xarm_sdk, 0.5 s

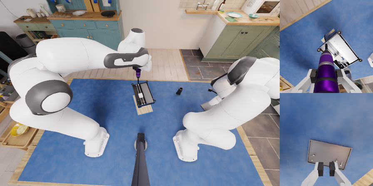R 390 -658 88, 11 16 -98, 58 -81 -6, 12. L 476 38 369, 1 0 -100, -42 -91 -1, 37. Camera -89 3 901, 55 2 -83, 4 -100 0
right.set_servo_cartesian([389.6, -657.8, 88.0, -176.3, -10.6, 35.0])
right.set_gripper_position(124)
left.set_servo_cartesian([475.5, 38.2, 368.8, -179.5, -0.5, -25.1])
left.set_gripper_position(390)

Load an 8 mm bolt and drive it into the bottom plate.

right.set_servo_cartesian([386.9, -702.4, 29.0, -180.2, -0.2, 31.6])
left.set_servo_cartesian([475.6, 38.1, 369.9, -179.6, -0.4, -25.1])
left.set_gripper_position(0)
